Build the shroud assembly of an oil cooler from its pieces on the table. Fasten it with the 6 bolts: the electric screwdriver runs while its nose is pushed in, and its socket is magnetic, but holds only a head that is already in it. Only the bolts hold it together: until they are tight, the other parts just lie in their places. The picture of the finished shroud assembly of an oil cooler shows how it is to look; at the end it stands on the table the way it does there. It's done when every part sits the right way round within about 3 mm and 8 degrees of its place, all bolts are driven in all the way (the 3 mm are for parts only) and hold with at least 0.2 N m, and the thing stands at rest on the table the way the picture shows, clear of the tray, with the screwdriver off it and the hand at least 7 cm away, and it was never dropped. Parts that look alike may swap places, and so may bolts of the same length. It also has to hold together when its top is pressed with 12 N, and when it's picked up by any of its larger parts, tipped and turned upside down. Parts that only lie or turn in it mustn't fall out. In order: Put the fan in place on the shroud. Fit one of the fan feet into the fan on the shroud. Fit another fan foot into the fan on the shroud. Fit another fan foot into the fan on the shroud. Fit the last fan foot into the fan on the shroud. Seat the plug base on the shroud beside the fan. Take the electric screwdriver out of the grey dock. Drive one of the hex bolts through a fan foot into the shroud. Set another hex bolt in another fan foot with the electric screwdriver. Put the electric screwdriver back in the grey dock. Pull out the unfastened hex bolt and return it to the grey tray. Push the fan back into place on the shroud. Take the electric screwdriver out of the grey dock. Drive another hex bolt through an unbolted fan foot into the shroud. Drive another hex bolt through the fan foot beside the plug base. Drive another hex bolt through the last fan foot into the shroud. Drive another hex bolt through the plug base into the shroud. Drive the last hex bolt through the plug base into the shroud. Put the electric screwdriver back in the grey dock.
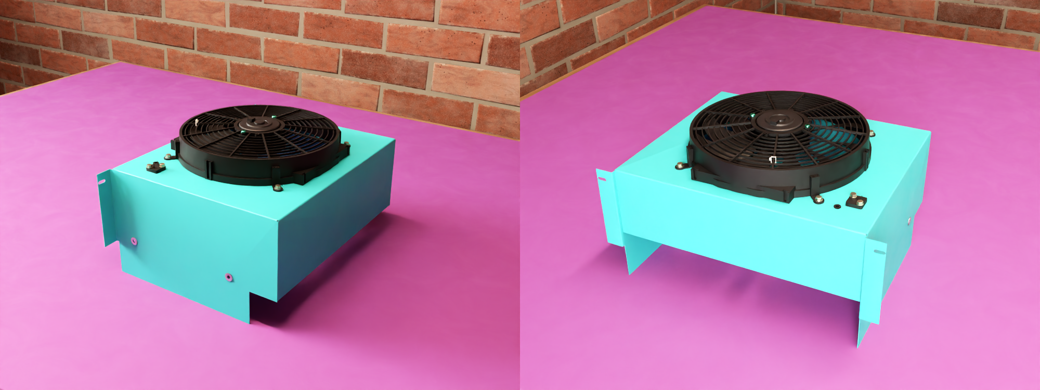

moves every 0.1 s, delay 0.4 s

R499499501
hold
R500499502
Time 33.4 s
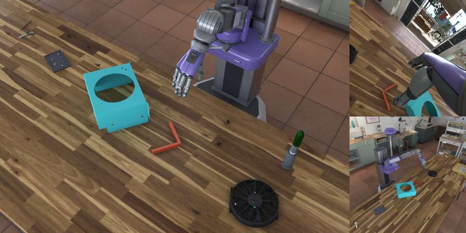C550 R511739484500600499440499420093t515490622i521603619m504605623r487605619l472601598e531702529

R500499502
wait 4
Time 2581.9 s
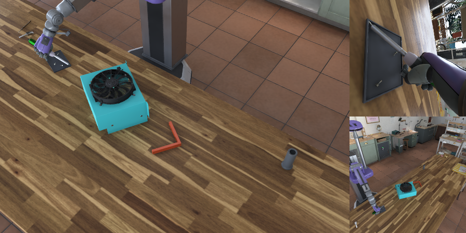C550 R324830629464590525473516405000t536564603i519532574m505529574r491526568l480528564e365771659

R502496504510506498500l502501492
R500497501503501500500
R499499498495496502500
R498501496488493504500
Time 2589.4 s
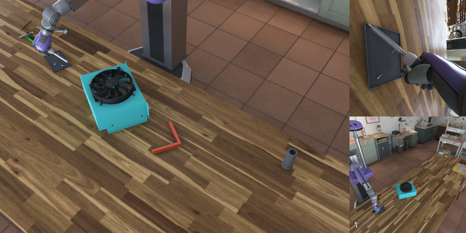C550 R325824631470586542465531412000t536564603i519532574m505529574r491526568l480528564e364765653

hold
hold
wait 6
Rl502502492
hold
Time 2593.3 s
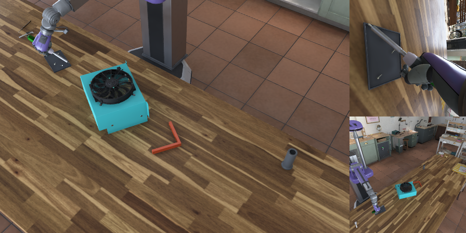C550 R325824631470586542465531412000t536564603i519532574m505529574r491526568l480529564e364765653

R533467482504496510500
R536468480504497509500
R537470479503497509500l502501491
R539472479503497508500
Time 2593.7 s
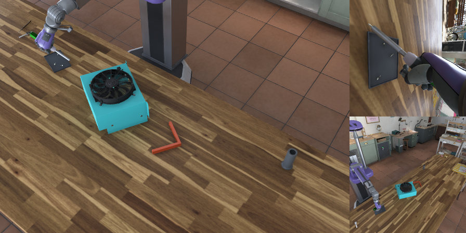C550 R332813627459580544465531411000t536564603i519532574m505529574r491526568l480529564e376758649

R538473479503497508500
R538474479502496507500
R539475479502496507500
R539475479502497507500
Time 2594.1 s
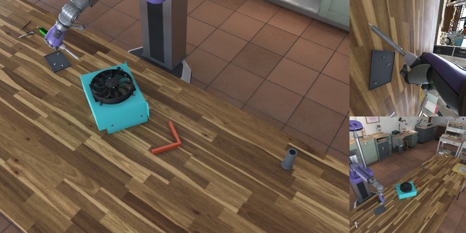C550 R348801618447571546465531411000t536564603i519532574m505529574r491526568l480528564e394751642

R539475479502497508500
R539475478502497508500
R539477478502498507500
R539478478501498507500
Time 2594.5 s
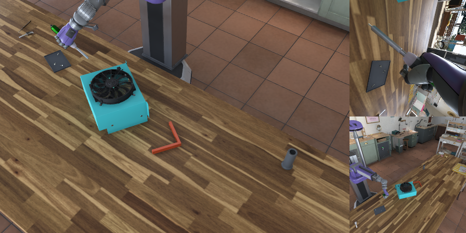C550 R363790609437563545467530411000t536564603i519532574m505529574r491526568l481528564e411746635

R540477478501497508500l502501492
R540478478501497508500
R540479478501498508500
R540479478501498509500
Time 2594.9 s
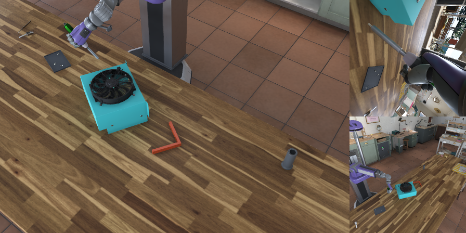C550 R380780599428554544467529410000t536564603i519532574m505529574r492526568l481528564e428741626

R540479478501498509500
R540481478501498509500
R540482477501499510500
R540483477500499512500
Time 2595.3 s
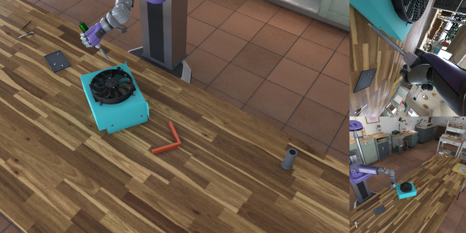C550 R397771589420543542467526409000t536564603i519532574m505529574r492526568l481528564e445739618

R537486478499500514500
R534490480499501516500
R523495486499502514500
R511500493500502511500
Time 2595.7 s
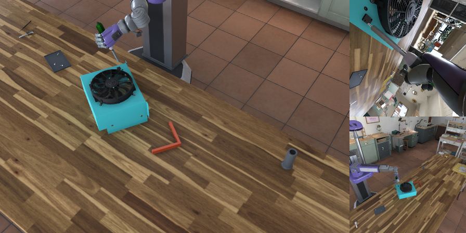C550 R413763579414530541465522409000t536564603i519532574m505529574r492526568l481528564e462739608

R503500498500501506500
hold
hold
hold
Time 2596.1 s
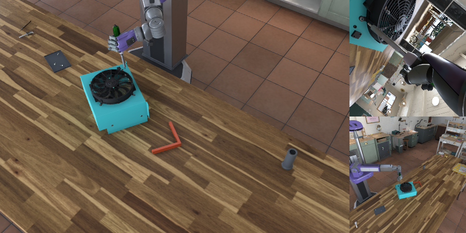C550 R424761572410512542459513410000t536564603i519532574m505529574r492526568l481528564e474746600

hold
hold
hold
hold
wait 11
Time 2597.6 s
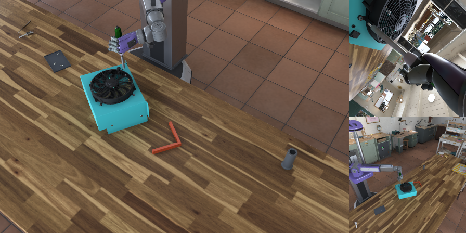C550 R424761572410510543459513410000t536564603i519532574m505529574r492526568l481528564e475747600

Rl502501493
hold
hold
hold
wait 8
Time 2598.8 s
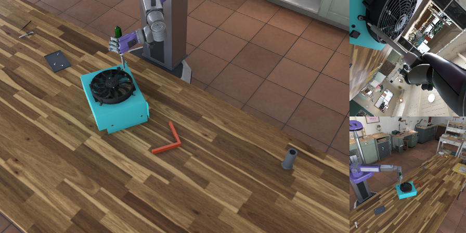C550 R424761572410510543459513410000t536564603i519532574m505529574r492526568l481528564e475747600

hold
hold
hold
hold
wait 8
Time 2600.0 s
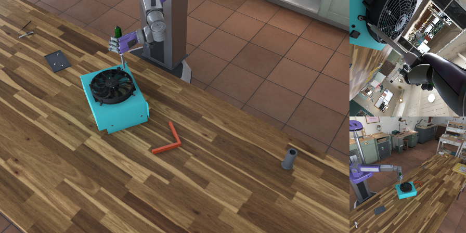C550 R424761572410510543459513410000t536564603i519532574m505529574r492526568l481528564e475747600

hold
hold
hold
hold
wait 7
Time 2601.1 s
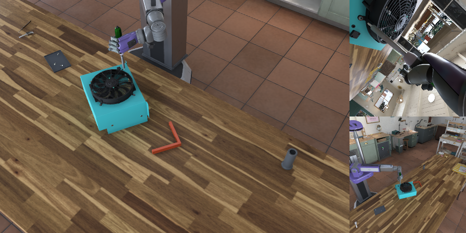C550 R424761572410510543459513410000t536564603i519532574m505529574r492526568l481528564e475747600

R500499501
R499503501
R497508502499500500500
R497509502
R498506502
R499503501
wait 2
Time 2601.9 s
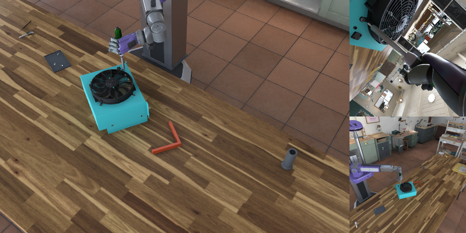C550 R423763572410510543459512410000t536564603i519532574m505529574r492526568l481528564e474750600

hold
hold
hold
hold
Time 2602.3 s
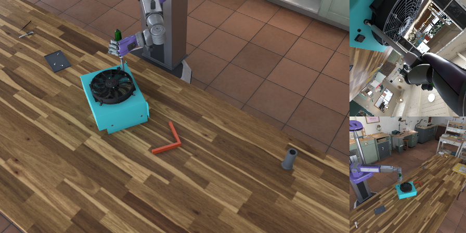C550 R423765572410510542459512410000t536564603i519532574m505529574r492526568l481528564e474751600

hold
hold
hold
hold
hold
hold
hold
hold
hold
hold
hold
hold
hold
hold
hold
hold
hold
Rl502501494
hold
hold
hold
hold
hold
Rl502501493
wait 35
Rl502500493
hold
R500499502
Rl502501493
R501500502
R500501501
hold
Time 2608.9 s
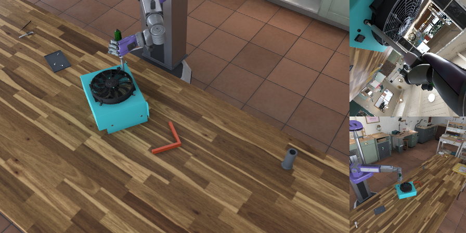C550 R423765572410510542459512410000t536564603i519532574m505529574r492526568l481528564e474751600

hold
hold
hold
hold
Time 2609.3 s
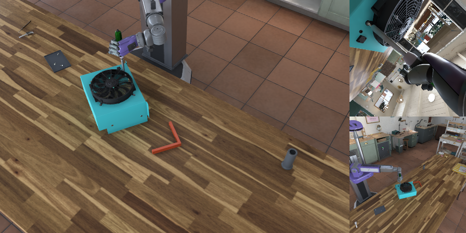C550 R423766572410510542459512410000t536564603i519532574m505529574r492526568l481528564e474751600

hold
hold
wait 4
Rl502502493
hold
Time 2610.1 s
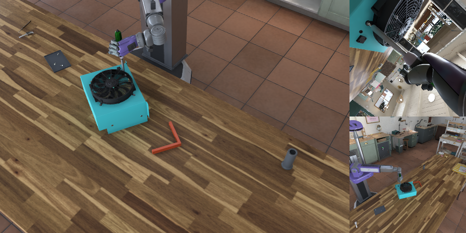C550 R423766572410510542459512410000t536564603i519532574m505529574r492526568l481528564e474751600

hold
hold
hold
hold
Rl502501493
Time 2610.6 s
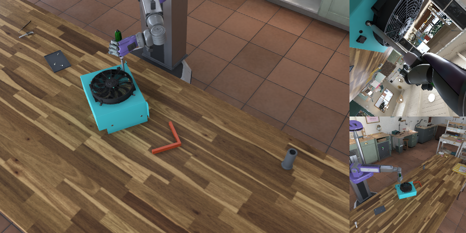C550 R423766572410510542459512410000t536564603i519532574m505529574r492526569l481529564e474751600

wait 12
R499498502
R498499502
R497499502
hold
hold
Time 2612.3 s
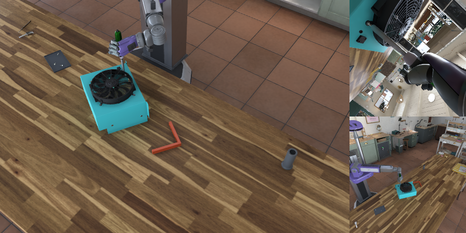C550 R423766572410510542459512410000t536564603i519532574m505529574r492526569l481529564e474751601

hold
hold
Rl502500492
hold
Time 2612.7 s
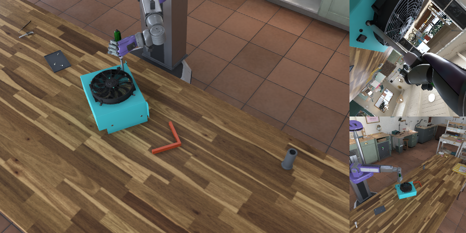C550 R423766572410510542459512410000t536564603i519532574m505529574r492526569l481529564e474751601

hold
hold
Rl502501493
hold
hold
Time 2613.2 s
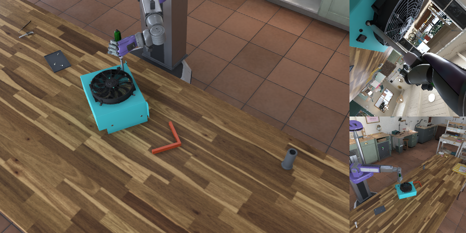C550 R423766572410510542459512410000t536564603i519532574m505529574r492526568l481528564e474751601

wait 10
Rl502502493
hold
hold
hold
hold
Rl502501493
hold
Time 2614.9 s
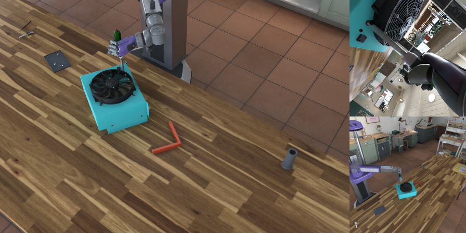C550 R423766572410510542459512410000t536564603i519532574m505529574r492526569l481529564e474751601

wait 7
R499498501
hold
R499499501
R499500501
R499500501
hold
hold
hold
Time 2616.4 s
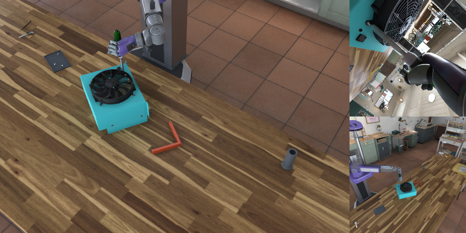C550 R422766572410510542459512410000t536564603i519532574m505529574r492526569l481529564e473751601

hold
Rl502500493
hold
hold
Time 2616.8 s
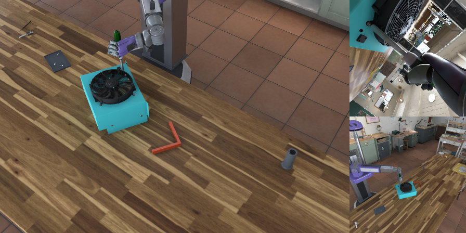C550 R422766572410510542459512410000t536564603i519532574m505529574r492526569l481529564e473752601

hold
Rl502501493
hold
hold
hold
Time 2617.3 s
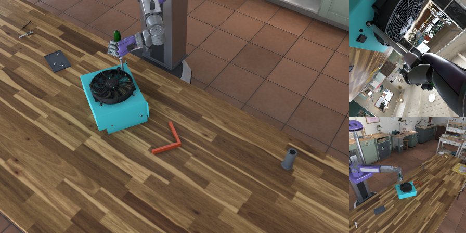C550 R422766572410510542459512410000t536564603i519532574m505529574r492526568l481528564e473752601

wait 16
Rl502502493
hold
R500499501
R500500501
hold
R499500501l502501493
hold
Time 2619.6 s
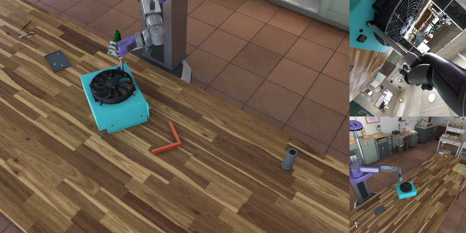C550 R422766572410510542459512410000t536564603i519532574m505529574r492526569l481529564e473752601

hold
hold
hold
hold
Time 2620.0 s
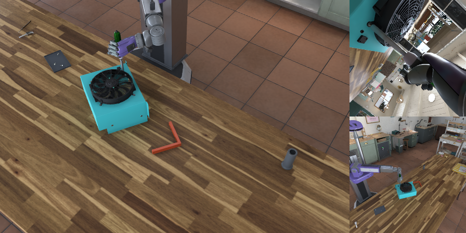C550 R422767572410510542459512410000t536564603i519532574m505529574r492526569l481529564e473752601

hold
hold
hold
hold
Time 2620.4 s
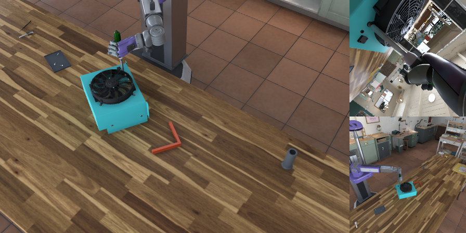C550 R422767572410510542459512410000t536564603i519532574m505529574r492526569l481529564e473752601

hold
Rl502500493
hold
hold
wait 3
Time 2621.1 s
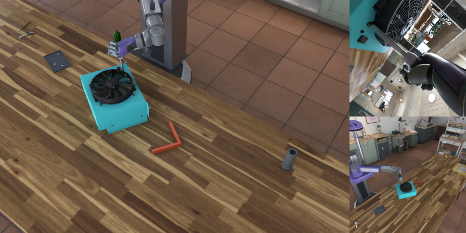C550 R422767572410510542459512410000t536564603i519532574m505529574r492526569l481528564e473752601

hold
hold
hold
hold
Rl502501493
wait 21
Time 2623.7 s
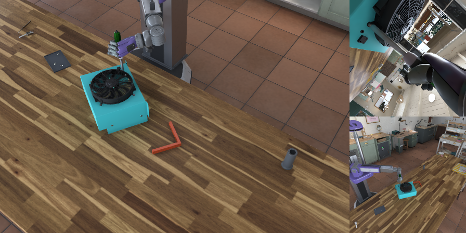C550 R422767572410510542459512410000t536564603i519532574m505529574r492526569l481528564e473752601

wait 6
Rl502502493
hold
hold
hold
hold
Rl502501493
hold
hold
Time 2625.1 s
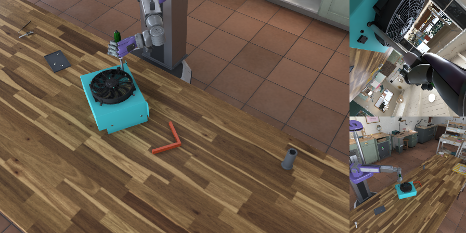C550 R422767572410510542459512410000t536564603i519532574m505529574r492526569l481529564e473752601

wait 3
R500500502
R500502502
R500502501l502500492
R499503501
Rl502500493
hold
Rl502501493
R500502501
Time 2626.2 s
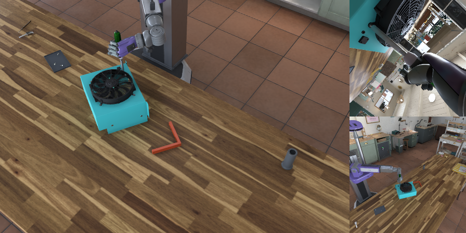C550 R422767573410511542459512410000t536564603i519532574m505529574r492526569l481529564e473753601

hold
hold
R499502500
hold
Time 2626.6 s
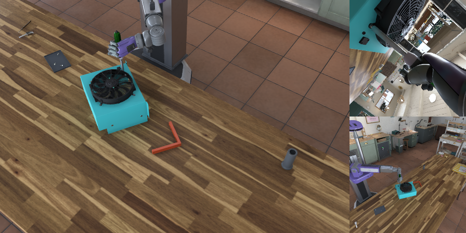C550 R422768573410511542459512410000t536564603i519532574m505529574r492526568l480528564e473753601

Rt499501499
hold
hold
hold
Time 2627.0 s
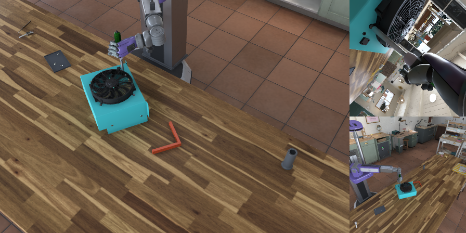C550 R422768572410511542459512410000t536564603i519532574m505529574r491526568l480528564e473753601

hold
hold
hold
hold
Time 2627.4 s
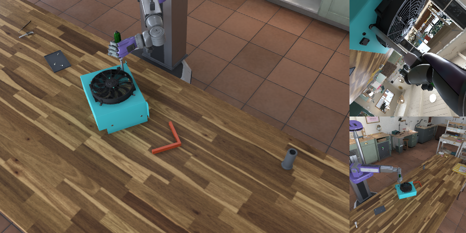C550 R422768572410511542459512410000t536564602i519532574m505529574r491526568l480528564e473753601

hold
hold
hold
hold
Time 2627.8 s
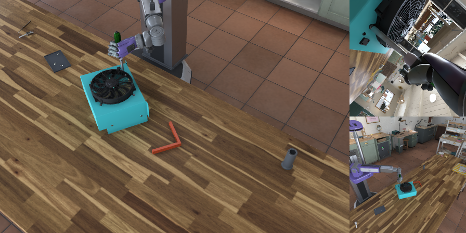C550 R422768572410511542459512410000t536564602i519532574m505529574r491526568l480528564e473753601

hold
hold
hold
hold
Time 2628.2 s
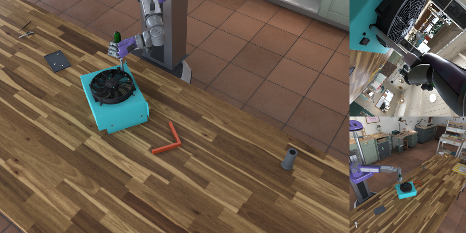C550 R422768572410511542459512410000t536564602i519532574m505529574r491526568l480528564e473753601

hold
hold
hold
Rl502501494
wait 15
Rl502501493
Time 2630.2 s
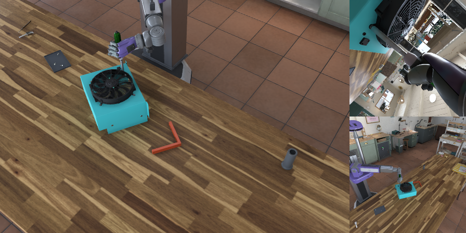C550 R422768572410511542459512410000t536564602i519532574m505529574r491526568l480528564e473753601

hold
hold
hold
hold
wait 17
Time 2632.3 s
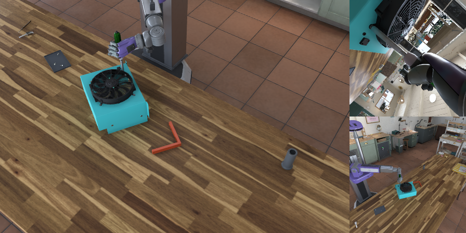C550 R422768572410511542459512410000t536564602i519532574m505529574r491526568l480528564e473753601

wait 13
Rl503501494
hold
hold
hold
hold
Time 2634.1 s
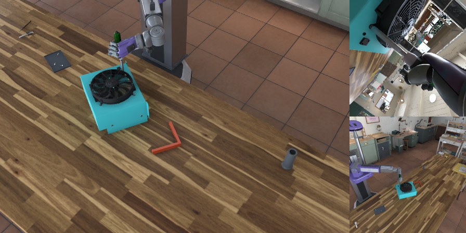C550 R422768572410511542459512410000t536564602i519532574m505529574r491526568l480528564e473753601

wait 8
R498501500
R497501498
R496501498
R497501498
hold
Rt498502499
R499501501
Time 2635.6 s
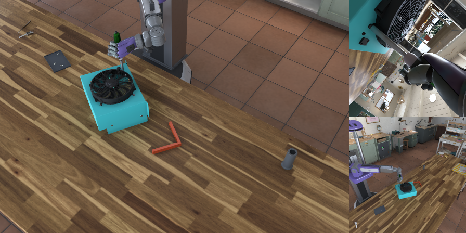C550 R422768572410511542459512410000t536564602i519532574m505529574r491526568l480528564e473753600

Rt498503499
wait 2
Rt498503498
hold
Rt498504498
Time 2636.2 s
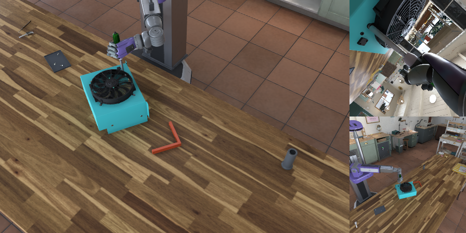C550 R421768571410511542459512410000t535564602i519532574m505529574r491526568l480529564e472753600

hold
Rt498504498l502500493
hold
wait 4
Rt497504498
